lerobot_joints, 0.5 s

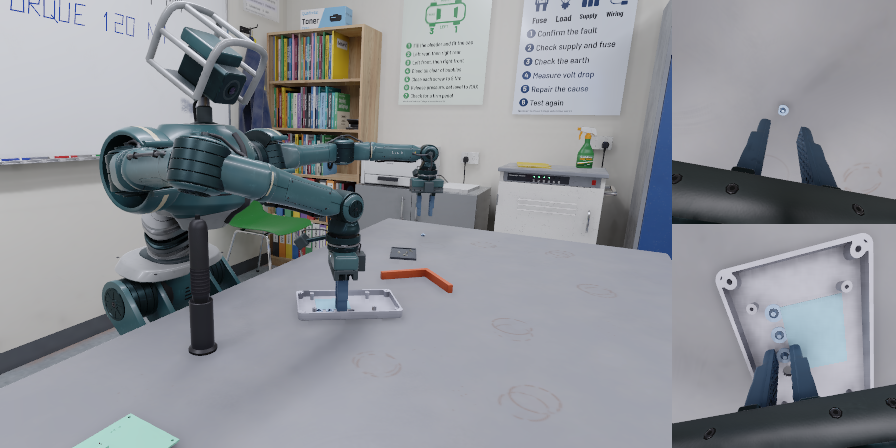R joints 98 23 -110 95 -83 72 -146, 459 -69 17, -1 1 -100, -58 82 1, 14. L joints 106 77 -109 49 -85 89 93, 394 684 86, 0 0 -100, 86 51 0, 30. Torso joints 263. Base. Camera 856 -839 379, -46 86 -22, 88 48 2
{"right_j1.pos": 98.4, "right_j2.pos": 22.7, "right_j3.pos": -110.4, "right_j4.pos": 94.7, "right_j5.pos": -83.5, "right_j6.pos": 72.3, "right_j7.pos": -145.7, "right_grip.pos": 13, "left_j1.pos": 105.7, "left_j2.pos": 76.6, "left_j3.pos": -109.2, "left_j4.pos": 49.3, "left_j5.pos": -84.8, "left_j6.pos": 89.3, "left_j7.pos": 92.8, "left_grip.pos": 28, "t1.pos": 262.8, "forward.pos": 0.0, "left.pos": 0.0, "turn_left.pos": 0.0}

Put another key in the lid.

{"right_j1.pos": 98.4, "right_j2.pos": 22.8, "right_j3.pos": -110.5, "right_j4.pos": 94.7, "right_j5.pos": -83.5, "right_j6.pos": 72.2, "right_j7.pos": -145.8, "right_grip.pos": 27, "left_j1.pos": 105.7, "left_j2.pos": 76.6, "left_j3.pos": -109.2, "left_j4.pos": 49.4, "left_j5.pos": -84.9, "left_j6.pos": 89.3, "left_j7.pos": 92.8, "left_grip.pos": 28, "t1.pos": 262.7, "forward.pos": 0.0, "left.pos": -0.1, "turn_left.pos": 0.0}
